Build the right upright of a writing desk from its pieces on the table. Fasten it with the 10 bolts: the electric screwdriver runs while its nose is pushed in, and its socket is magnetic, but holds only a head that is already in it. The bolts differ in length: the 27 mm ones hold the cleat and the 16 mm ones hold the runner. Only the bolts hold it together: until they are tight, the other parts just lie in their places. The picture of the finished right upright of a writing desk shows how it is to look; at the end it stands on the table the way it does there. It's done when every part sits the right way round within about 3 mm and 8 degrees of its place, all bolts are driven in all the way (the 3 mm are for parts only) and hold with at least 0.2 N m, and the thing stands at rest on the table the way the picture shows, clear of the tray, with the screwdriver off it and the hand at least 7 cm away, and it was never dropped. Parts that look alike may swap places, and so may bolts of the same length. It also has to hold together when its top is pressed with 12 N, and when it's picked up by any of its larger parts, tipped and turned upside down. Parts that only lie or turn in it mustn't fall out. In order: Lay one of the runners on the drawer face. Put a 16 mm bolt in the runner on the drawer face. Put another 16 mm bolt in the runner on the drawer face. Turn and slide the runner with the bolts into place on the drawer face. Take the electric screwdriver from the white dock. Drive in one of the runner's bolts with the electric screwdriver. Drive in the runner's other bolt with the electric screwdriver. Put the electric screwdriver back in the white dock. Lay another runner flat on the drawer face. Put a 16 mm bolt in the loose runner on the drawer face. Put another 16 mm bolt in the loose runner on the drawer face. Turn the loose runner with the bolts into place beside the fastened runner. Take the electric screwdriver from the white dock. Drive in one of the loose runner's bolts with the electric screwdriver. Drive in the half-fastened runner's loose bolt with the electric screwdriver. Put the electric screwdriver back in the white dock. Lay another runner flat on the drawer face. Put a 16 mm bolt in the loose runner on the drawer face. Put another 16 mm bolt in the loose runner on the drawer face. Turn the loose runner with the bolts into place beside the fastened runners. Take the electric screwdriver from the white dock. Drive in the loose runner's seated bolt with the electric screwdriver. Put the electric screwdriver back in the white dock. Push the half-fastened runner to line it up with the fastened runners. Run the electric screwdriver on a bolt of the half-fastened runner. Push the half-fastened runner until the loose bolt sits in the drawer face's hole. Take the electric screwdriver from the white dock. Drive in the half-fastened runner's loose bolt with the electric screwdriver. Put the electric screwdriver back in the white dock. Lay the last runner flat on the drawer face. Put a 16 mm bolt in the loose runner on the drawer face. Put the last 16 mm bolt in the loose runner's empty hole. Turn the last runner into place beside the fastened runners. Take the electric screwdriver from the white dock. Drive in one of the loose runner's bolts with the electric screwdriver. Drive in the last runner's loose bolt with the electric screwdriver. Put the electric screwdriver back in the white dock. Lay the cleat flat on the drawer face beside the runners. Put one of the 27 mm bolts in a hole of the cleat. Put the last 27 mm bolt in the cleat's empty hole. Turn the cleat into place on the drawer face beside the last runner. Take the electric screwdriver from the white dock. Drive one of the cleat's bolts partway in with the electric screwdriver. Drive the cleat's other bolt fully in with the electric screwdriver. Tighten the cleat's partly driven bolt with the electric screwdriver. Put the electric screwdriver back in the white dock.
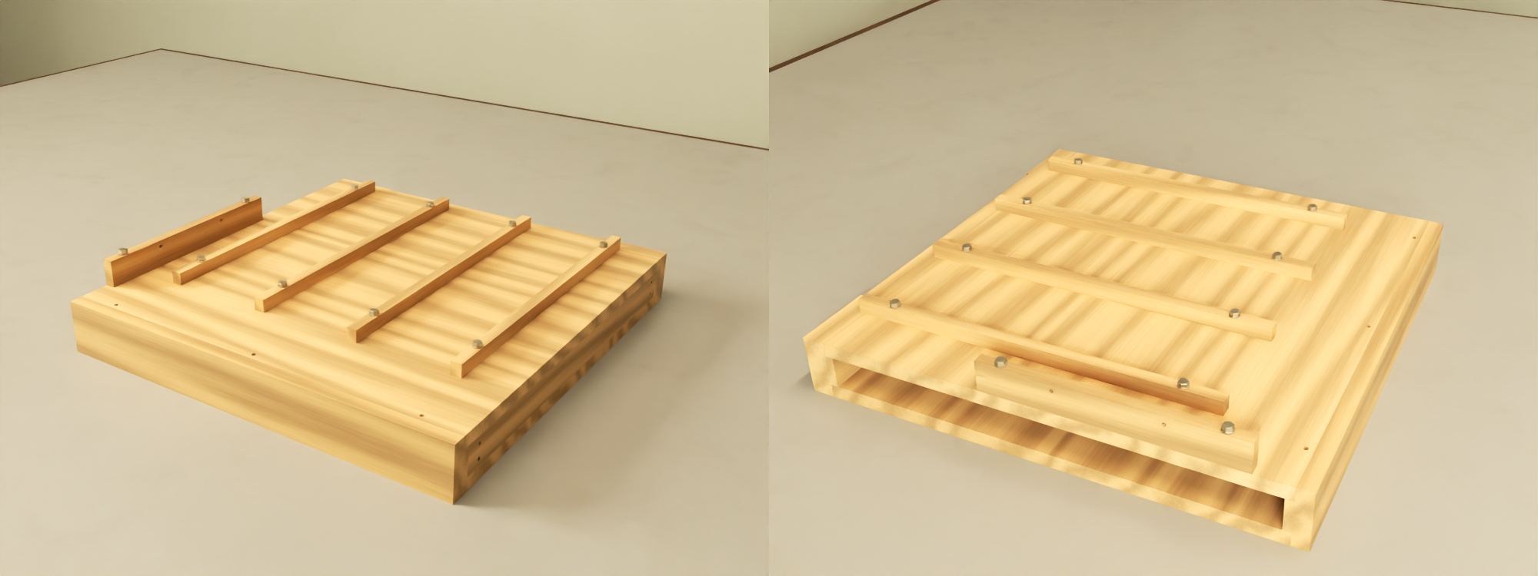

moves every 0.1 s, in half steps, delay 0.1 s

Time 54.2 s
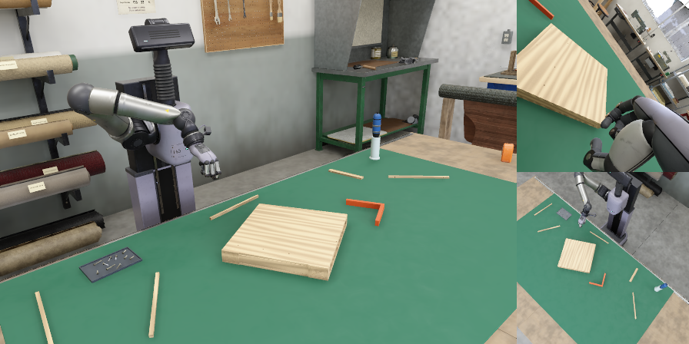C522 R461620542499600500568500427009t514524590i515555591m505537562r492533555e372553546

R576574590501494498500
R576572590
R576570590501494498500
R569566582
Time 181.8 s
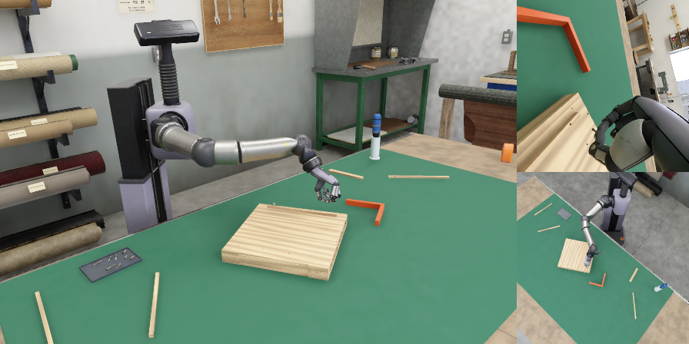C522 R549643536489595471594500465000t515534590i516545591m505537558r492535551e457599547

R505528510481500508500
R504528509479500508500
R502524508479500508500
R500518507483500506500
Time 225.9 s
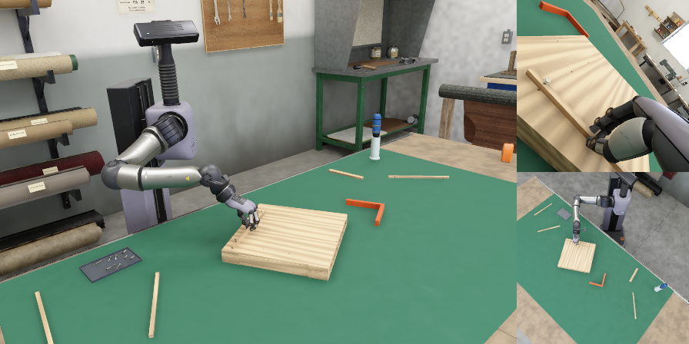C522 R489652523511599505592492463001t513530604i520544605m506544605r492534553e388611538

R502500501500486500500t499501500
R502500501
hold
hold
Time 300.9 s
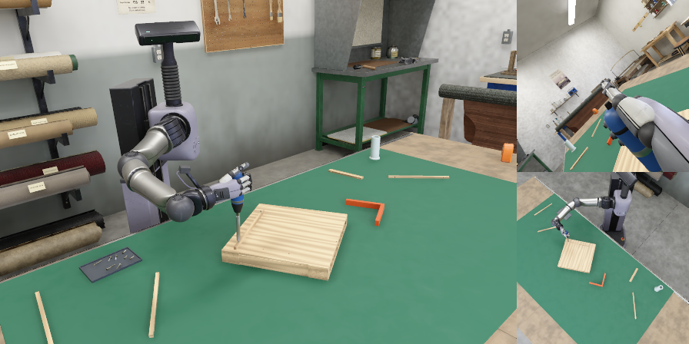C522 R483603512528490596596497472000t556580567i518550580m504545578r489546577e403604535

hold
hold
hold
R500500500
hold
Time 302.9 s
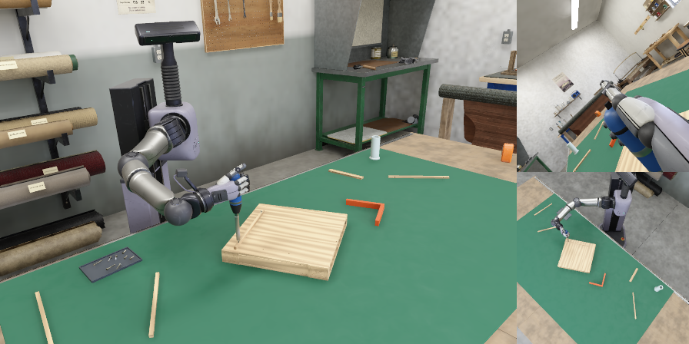C522 R482604511527487595596495472000t556580567i518550580m504545578r489546577e403604535

hold
R500504500
hold
hold
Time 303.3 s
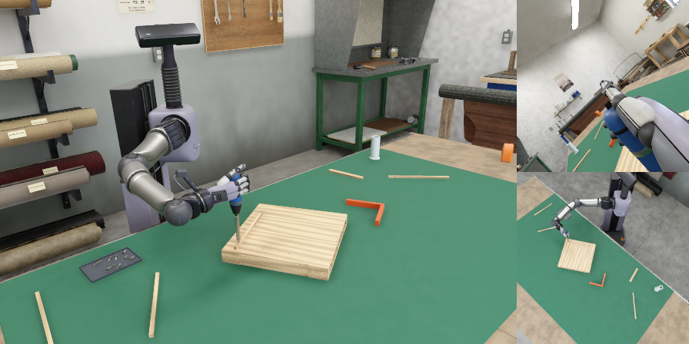C522 R482604511527487595596494472000t556579567i518550580m504545578r489546577e403605535

hold
hold
hold
hold
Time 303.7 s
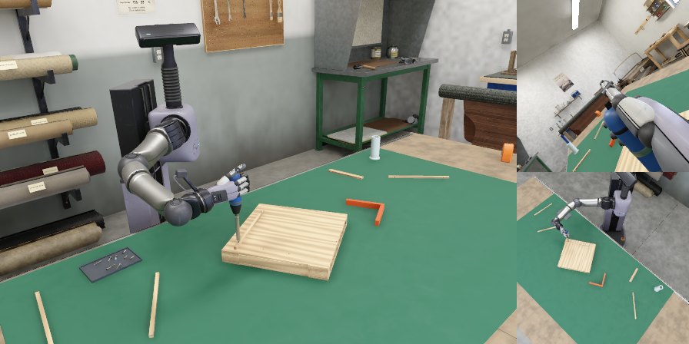C522 R481604511527487595596494472000t556579567i518550580m504545578r489546577e403605535

hold
hold
hold
hold
hold
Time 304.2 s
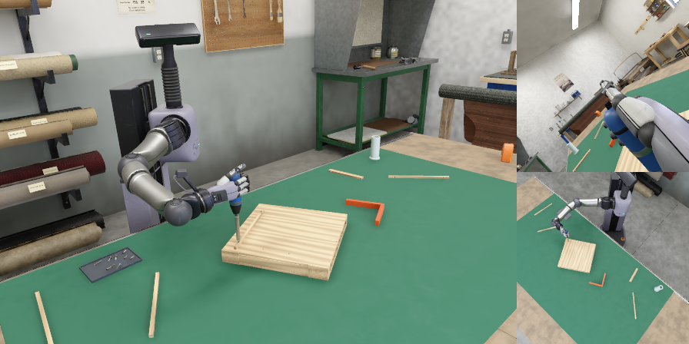C522 R481604511527487595596494472000t556579567i518550580m504545578r489546577e403605535

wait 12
R500500500
R500498500
R500494500
R500492500
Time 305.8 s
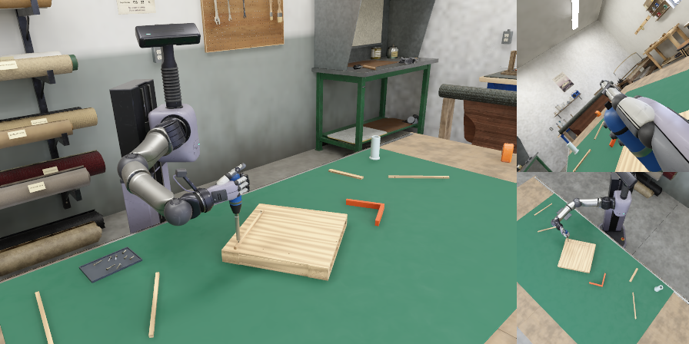C522 R481604511527487595596495472000t556580567i518550580m504545578r489546577e403605535

hold
hold
R502496501
hold
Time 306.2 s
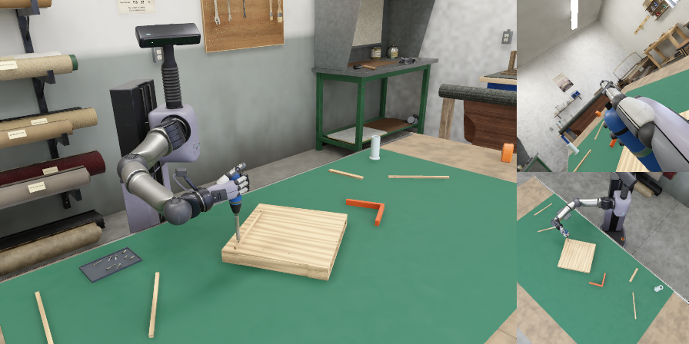C522 R481603511527487595596495472000t556580567i518550580m504545578r489547577e402605535

hold
hold
hold
hold
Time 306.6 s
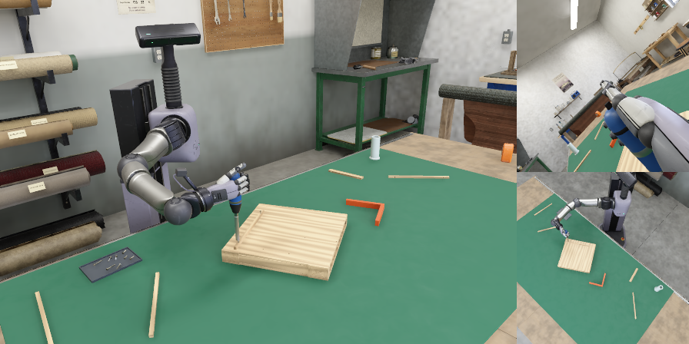C522 R482603511527487595596495472000t556580567i518550580m504545578r489546577e403605535

hold
hold
hold
hold
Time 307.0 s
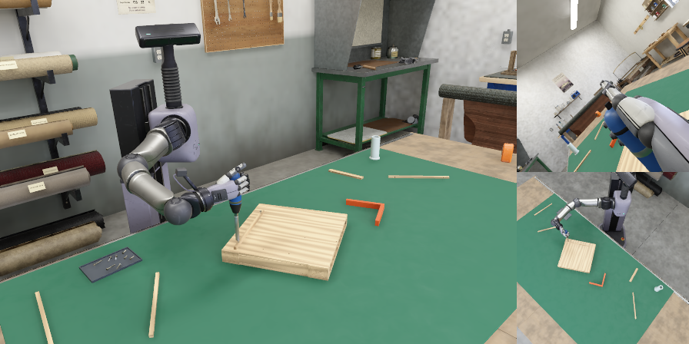C522 R482603511527487595596495472000t556580567i518550580m504545578r489546577e403605535

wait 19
R498498504
R499500506498500499500
R498502508496500498500
hold
R499502506
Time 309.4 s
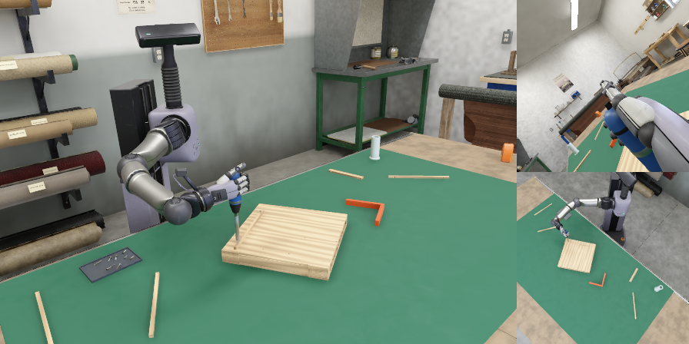C522 R481603511527487595596495472000t556580567i518550580m504545578r489546577e402605535

hold
R501502503
hold
hold
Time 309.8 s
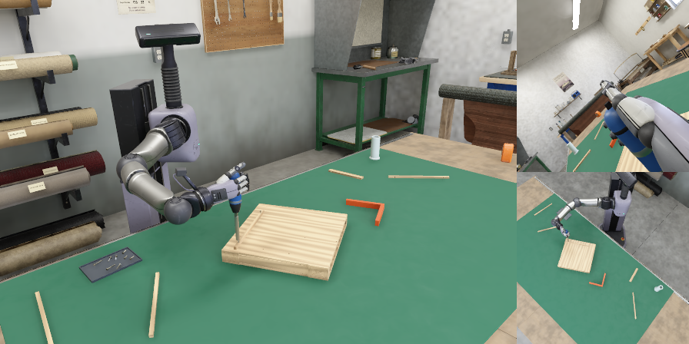C522 R481603512527488595596494472000t556580567i518550580m504545578r489546577e402606535

hold
hold
hold
hold
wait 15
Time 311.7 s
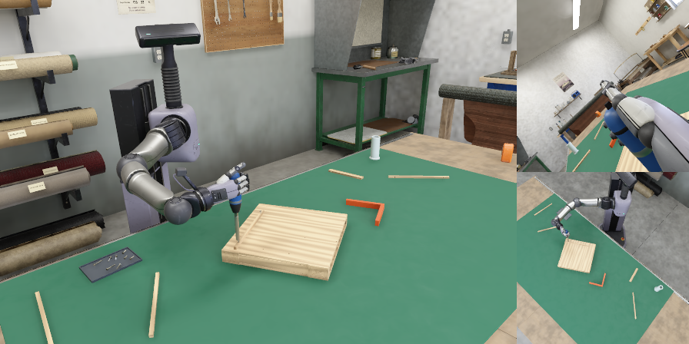C522 R481603512527488596596494472000t556580567i518550580m504545578r489546577e402606535

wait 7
R499498502501500503500
hold
hold
R499498502
R497496501
hold
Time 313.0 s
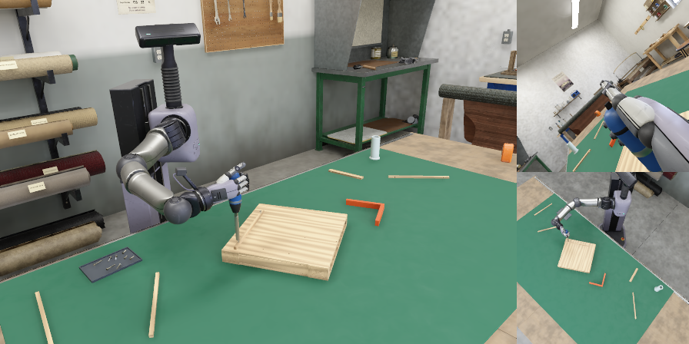C522 R481603512527488595596495472000t556580567i518550580m504545578r489546577e402606535

R498498499
R501498498
hold
R504498500
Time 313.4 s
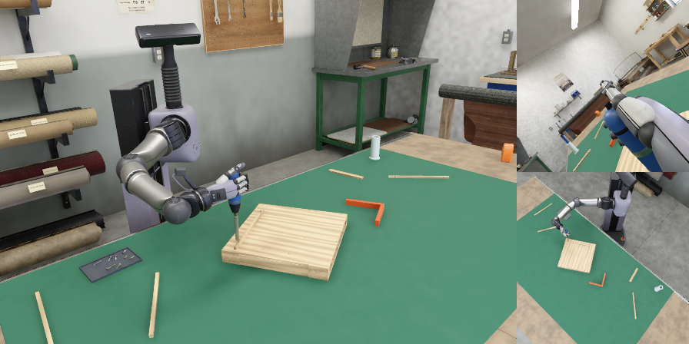C522 R481603511527488595596495472000t556580567i518550580m504545578r489546577e402606535

hold
R505498502
R505498504
R504498506
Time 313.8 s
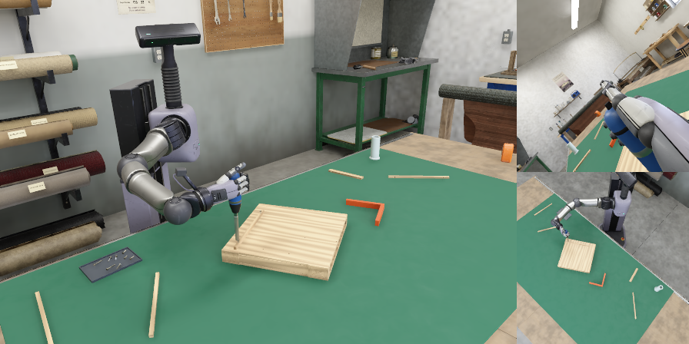C522 R481603511527488595596495472000t556580567i518550580m504545578r489546577e402605535

R500498509
hold
R497498507
R496496505
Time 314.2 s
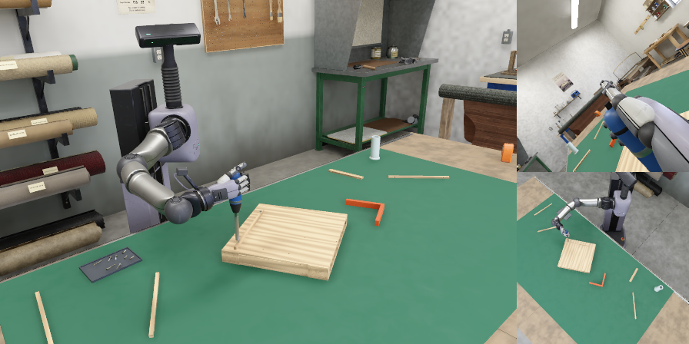C522 R482603512527488595596495472000t556580567i518550580m504545578r489546576e402606535

hold
R495498502
R497498501
R498498499
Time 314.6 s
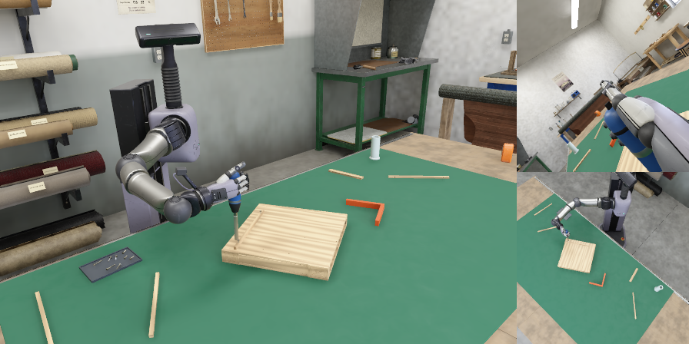C522 R481603512527488595596495472000t556580567i518550580m504545578r489546576e401606535

R501498498
R503498499
hold
R503498503
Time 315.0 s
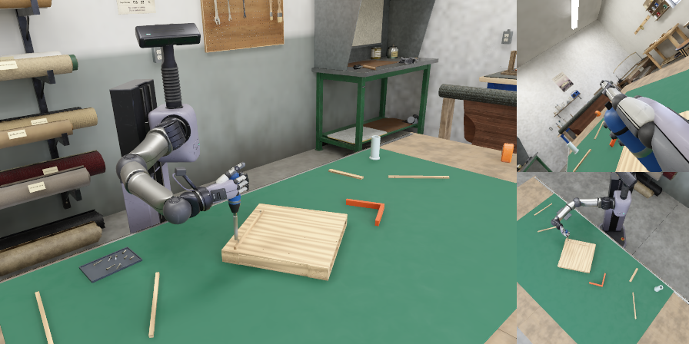C522 R481603511527488595596495472000t556580567i518550580m504545578r489546576e402606535

hold
hold
hold
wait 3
Re501514503
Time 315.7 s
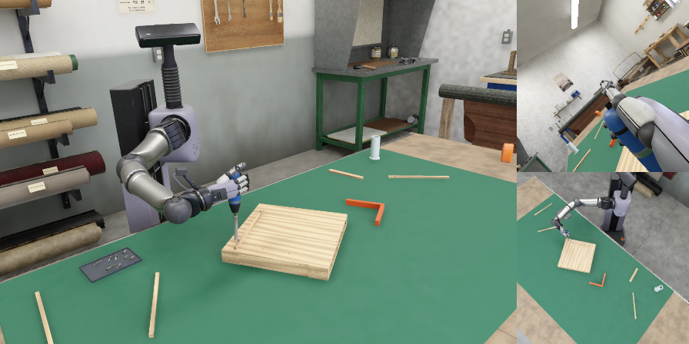C522 R481603512527488595596495472000t556580567i518550580m504545578r489546576e402606535

R499500502
R499502502
R501504503
R501504503r501499498
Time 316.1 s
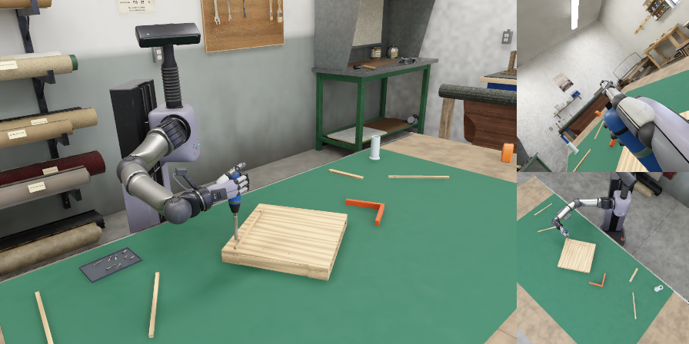C522 R481603512527488595596495472000t556580567i518550580m504545578r489546576e402607535

hold
hold
Rm500499497
hold
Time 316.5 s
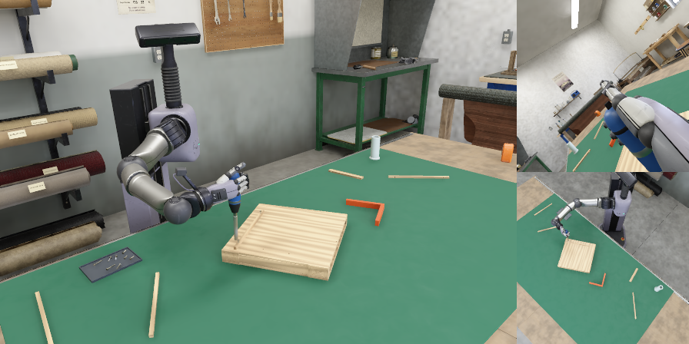C522 R481603512527488595596495472000t556580567i518550580m504545578r490546576e402607535

hold
hold
hold
R501504503
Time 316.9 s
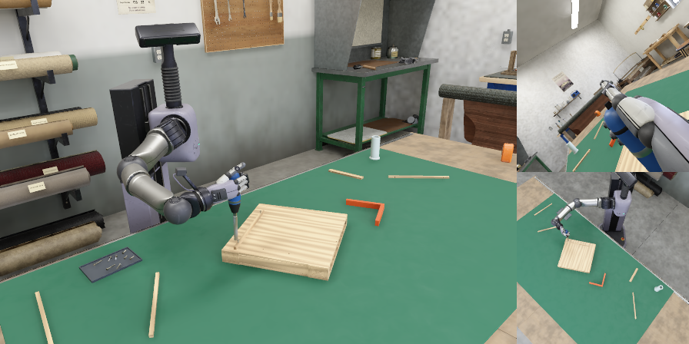C522 R481603512527488595596495472000t556580567i518550580m504545578r491546576e402607535

R501506503e500510500
R499508502
R500506500
hold
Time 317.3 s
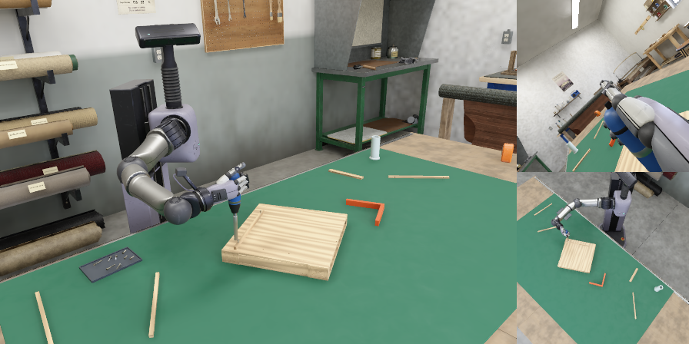C522 R481604512527488596596494472000t556579567i518550580m504545578r491546576e402608535

hold
hold
hold
hold
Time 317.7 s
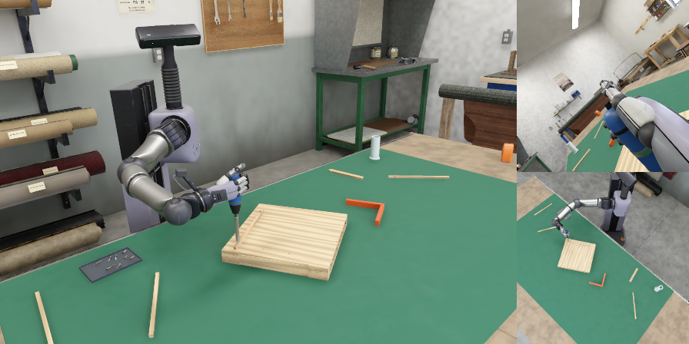C522 R481604512527488596596494472000t556579567i518550580m504545578r491546577e402609535

R501502503
hold
hold
R502504501
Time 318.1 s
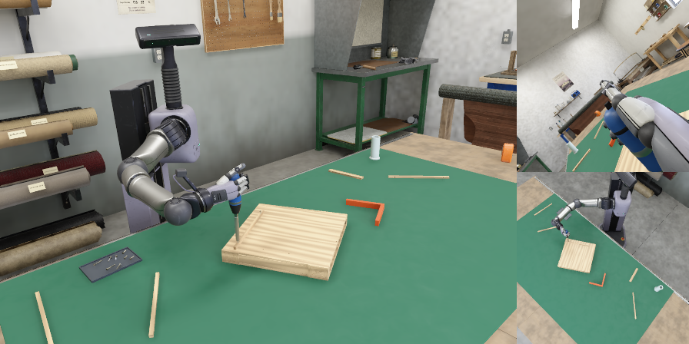C522 R481604512527488596596494472000t556579567i518550580m504545578r491546576e402609535

hold
hold
R499504502
hold
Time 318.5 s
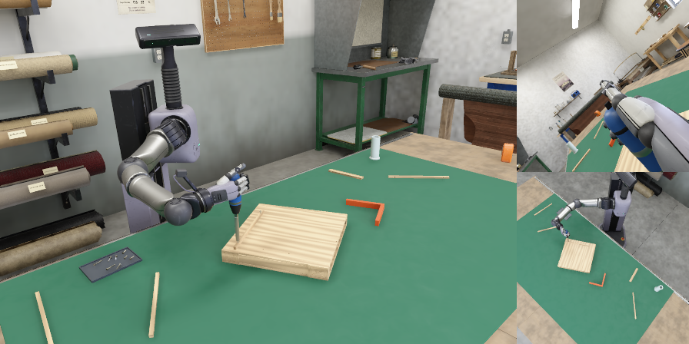C522 R481604512527488596596494472000t556579567i518550580m504545578r491546576e402609535

hold
hold
hold
hold
hold
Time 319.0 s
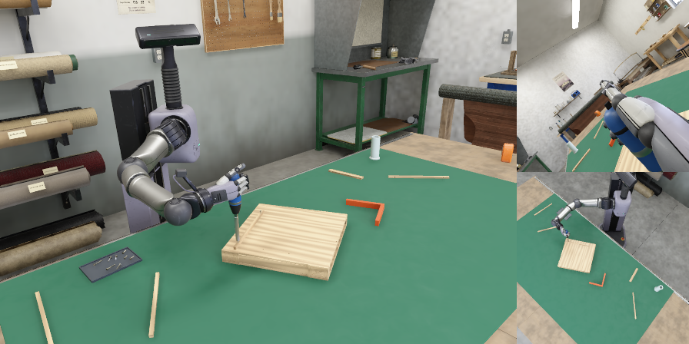C522 R481604512527488596596494472000t556579567i518550580m504545578r491546576e402609535

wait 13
Ri500497497m500498497r499498497
Ri500497496m500498496
Ri501496495m500497495r500497496
Ri501496495r500497496
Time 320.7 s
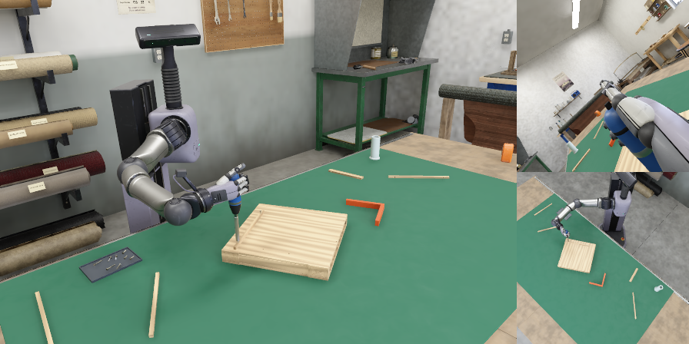C522 R481604512527488596596494472000t556579567i518549580m504544578r490545576e402609535

Ri500496496m500497495
Rm500497495
Ri499497496m500498495r500497497
Ri500497496m500498494
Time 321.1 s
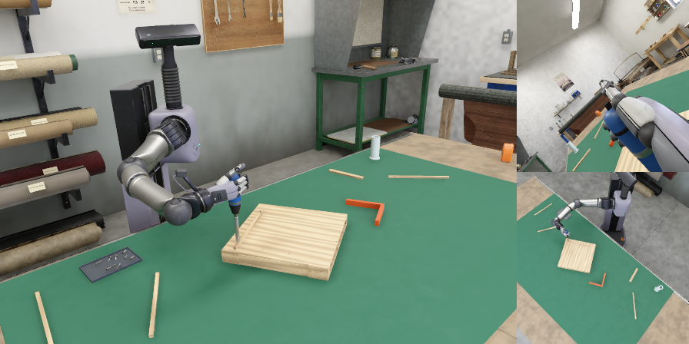C522 R481604512527488596596494472000t557579567i518547579m504542577r490544575e402609535

Rm500498494r500498496
Ri501497496m500498494r500498496
Rm500498494
R500506500r500498496
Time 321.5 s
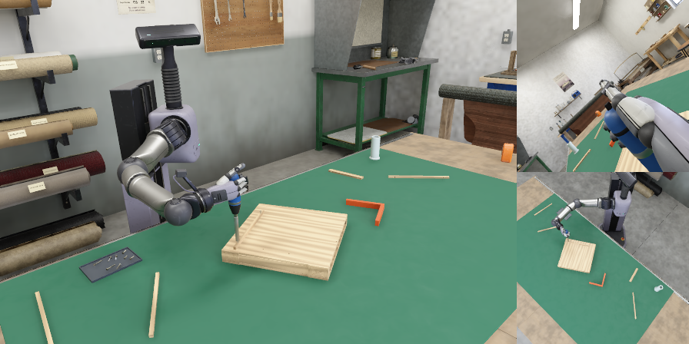C522 R481604512527488596596494472000t557579567i517546579m504541576r490543575e402609535

R500508500i501497495m500498494
Rr500498496
R501506498
Ri501497495m500498494r500498496
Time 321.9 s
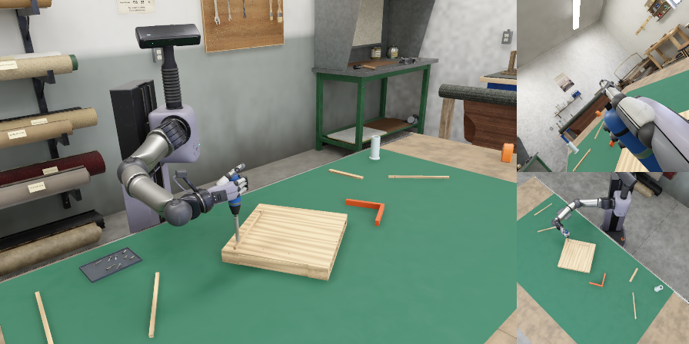C522 R481604512527488596596494472000t557579567i517546579m504541576r490542575e402609535

hold
hold
Rm500498494r500498496
Ri500497495
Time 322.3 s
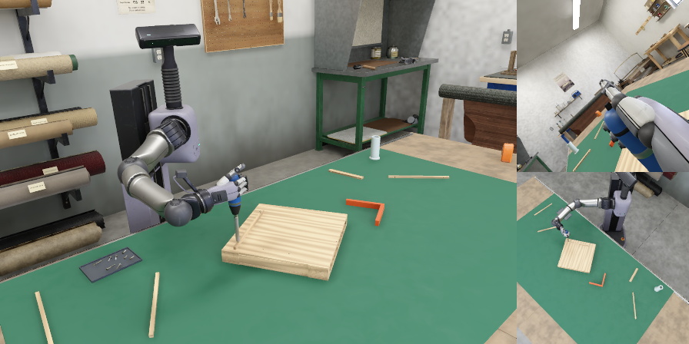C522 R481605512527488596596494472000t557579567i518545579m504540576r490542575e402609535

hold
R500506500i500497495m500498494r500498496e497510501
R500508500
Ri499497495r500498496
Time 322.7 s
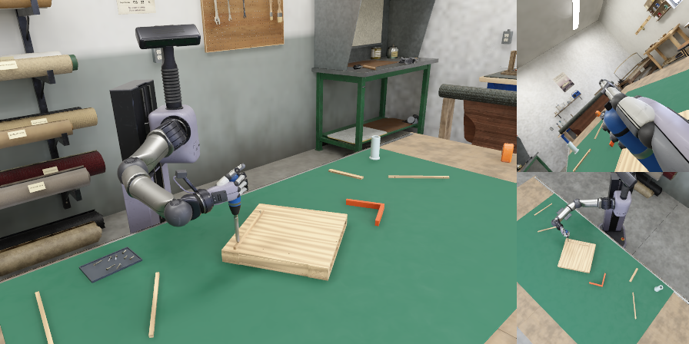C522 R481605512527488596596494472000t558579567i519545579m504540576r490542574e402609535

Rm500498494
hold
Rr500498496
hold
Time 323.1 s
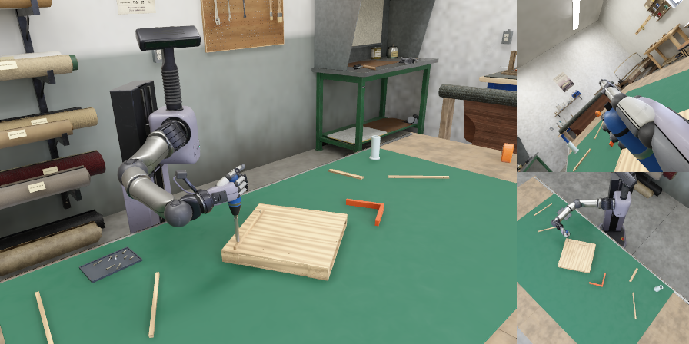C522 R481605512527488596596494472000t558579567i519544579m504540576r490541574e402610535

Ri500497495
Rr500498496
hold
hold
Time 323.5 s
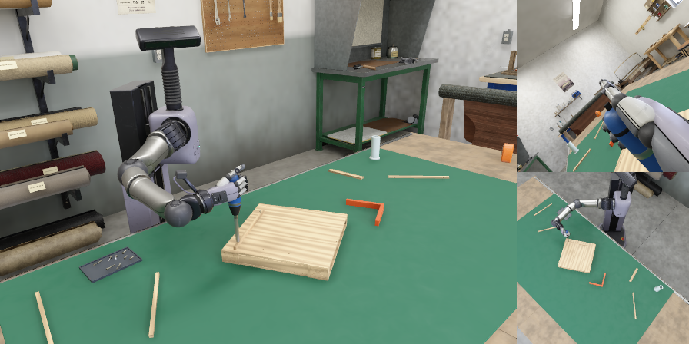C522 R481605512527487596596494472000t558579567i518544578m504540576r490541574e402610535

R500506500
Rr500498496
hold
Rm500498494
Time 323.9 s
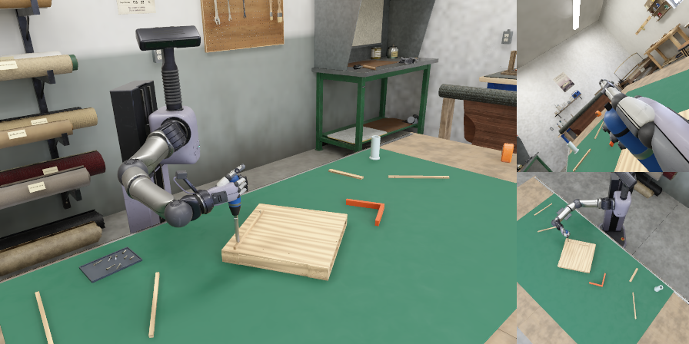C522 R481605512527487596596494472000t558579567i518544578m504539576r490541574e402610535

hold
hold
Ri500497495
hold
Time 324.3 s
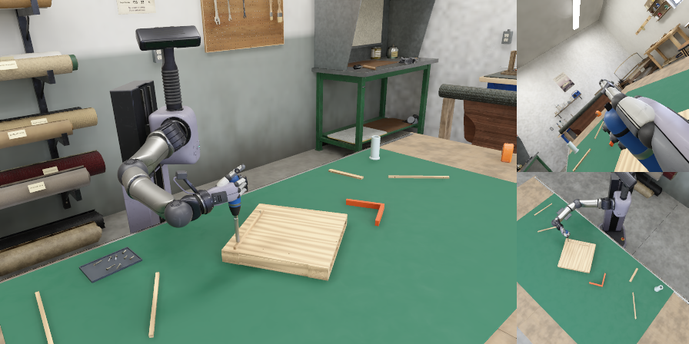C522 R481605512527487596596494472000t558579567i518544578m504539576r490541574e402610535

hold
R501506498
R501508498
hold
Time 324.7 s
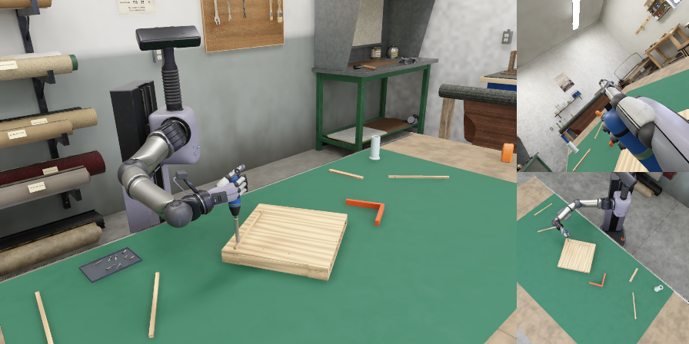C522 R481605512527487596596494472000t558579567i518544578m504539576r490541574e402610535

hold
R500506500
hold
hold
